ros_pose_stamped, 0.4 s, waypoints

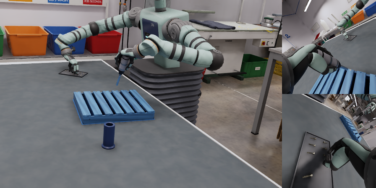R 524 -164 9, 0 0 -100, -31 95 0, 2, tips 15 29 91, 15 50 92, 5 37 63. L 425 301 184, 6 -39 -92, -64 69 -34, 26, tips 12 -18 104, 20 -56 105, 5 -57 105. Base. Camera 1025 1567 567, -46 -82 -35, -88 46 9
right_pose: {position: {x: 0.5238, y: -0.1644, z: 0.0087}, orientation: {x: -0.156, y: 0.988, z: 0.000, w: 0.002}}
right_gripper: {position: 0.0019}
right_thumb: {thumb_x: 0.0148, thumb_y: 0.0286, thumb_z: 0.0905}
right_index: {index_x: 0.0152, index_y: 0.0495, index_z: 0.0919}
right_middle: {middle_x: 0.0055, middle_y: 0.0367, middle_z: 0.0626}
left_pose: {position: {x: 0.4250, y: 0.3006, z: 0.1836}, orientation: {x: 0.338, y: -0.919, z: 0.197, w: 0.038}}
left_gripper: {position: 0.0258}
left_thumb: {thumb_x: 0.0119, thumb_y: -0.0179, thumb_z: 0.1040}
left_index: {index_x: 0.0200, index_y: -0.0561, index_z: 0.1052}
left_middle: {middle_x: 0.0049, middle_y: -0.0565, middle_z: 0.1055}
base: {forward: 0.0000, left: 0.0000, turn_left: 0.000}

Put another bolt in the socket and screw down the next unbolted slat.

right_pose: {position: {x: 0.5238, y: -0.1648, z: 0.0001}, orientation: {x: -0.155, y: 0.988, z: -0.001, w: 0.003}}
right_gripper: {position: 0.0017}
right_thumb: {thumb_x: 0.0149, thumb_y: 0.0295, thumb_z: 0.0901}
right_index: {index_x: 0.0153, index_y: 0.0494, index_z: 0.0921}
right_middle: {middle_x: 0.0055, middle_y: 0.0366, middle_z: 0.0620}
left_pose: {position: {x: 0.4248, y: 0.3006, z: 0.1844}, orientation: {x: 0.338, y: -0.919, z: 0.198, w: 0.038}}
left_gripper: {position: 0.0106}
left_thumb: {thumb_x: 0.0151, thumb_y: -0.0430, thumb_z: 0.0959}
left_index: {index_x: 0.0184, index_y: -0.0422, index_z: 0.1011}
left_middle: {middle_x: 0.0047, middle_y: -0.0442, middle_z: 0.1003}
base: {forward: 0.0000, left: -0.0002, turn_left: 0.000}
